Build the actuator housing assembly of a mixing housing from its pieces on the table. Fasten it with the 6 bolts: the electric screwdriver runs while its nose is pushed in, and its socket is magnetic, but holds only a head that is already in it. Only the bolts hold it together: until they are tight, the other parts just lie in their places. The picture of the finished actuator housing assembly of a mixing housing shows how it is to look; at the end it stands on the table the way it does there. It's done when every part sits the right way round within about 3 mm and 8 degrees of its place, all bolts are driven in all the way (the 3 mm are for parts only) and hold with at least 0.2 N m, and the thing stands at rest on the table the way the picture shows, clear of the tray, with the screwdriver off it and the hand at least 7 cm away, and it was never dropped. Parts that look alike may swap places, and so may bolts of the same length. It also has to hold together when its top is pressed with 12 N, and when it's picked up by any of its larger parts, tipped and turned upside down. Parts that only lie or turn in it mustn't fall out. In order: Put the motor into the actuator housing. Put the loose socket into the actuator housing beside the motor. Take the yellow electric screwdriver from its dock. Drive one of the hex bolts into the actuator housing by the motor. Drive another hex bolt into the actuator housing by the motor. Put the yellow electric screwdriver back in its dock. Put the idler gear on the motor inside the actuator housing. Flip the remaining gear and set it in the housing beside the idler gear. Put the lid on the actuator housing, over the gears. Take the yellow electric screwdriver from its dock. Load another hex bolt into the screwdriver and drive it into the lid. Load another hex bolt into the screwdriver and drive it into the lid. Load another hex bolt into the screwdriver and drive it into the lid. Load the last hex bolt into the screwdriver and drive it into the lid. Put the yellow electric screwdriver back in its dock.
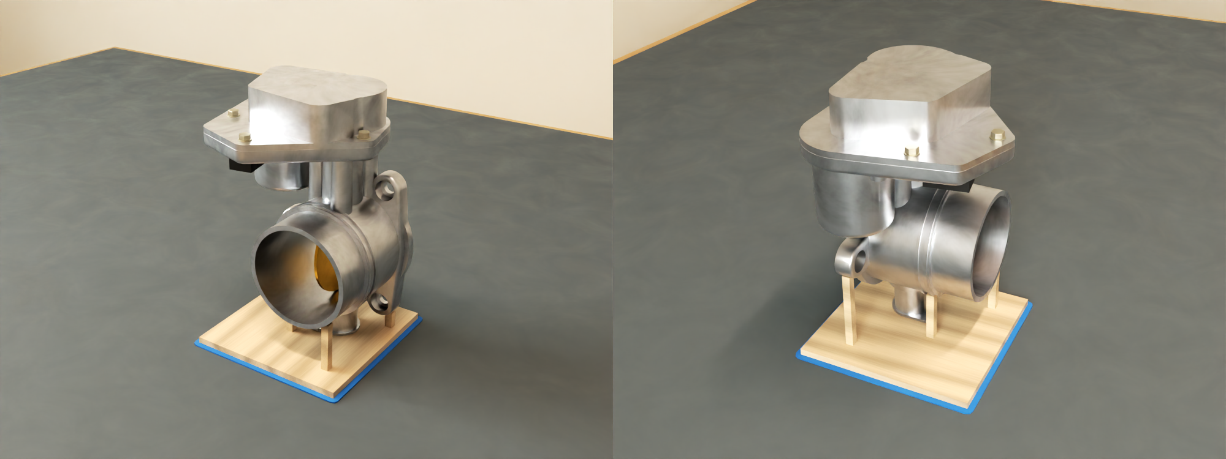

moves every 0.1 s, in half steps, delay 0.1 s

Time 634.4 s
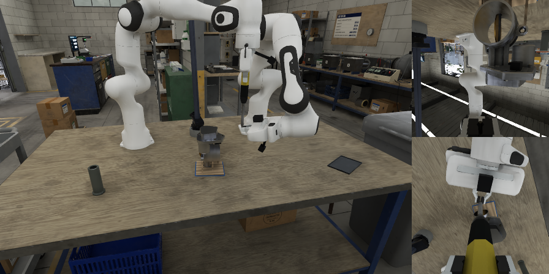C524 R537537486501600500478500403030e429478539 L536588486408512538461500408004e579490540

L498498500508500519500
R498506500
R500508502
R500510502
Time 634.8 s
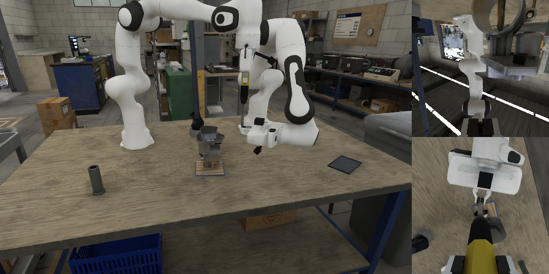C524 R537537486501600500478500403030e429478539 L536588486408500539461500408004e580493537

hold
R500508500
hold
R500506500
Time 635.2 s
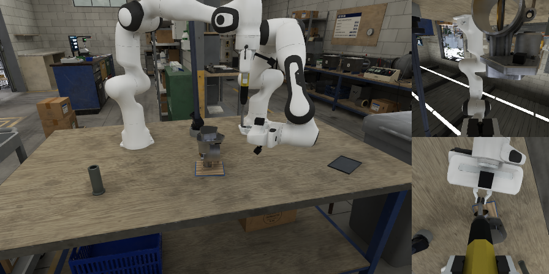C524 R537538486500600500478500403030e429478539 L536588486408500539461500408004e580493537

hold
R500504500
R500498500
R500494498
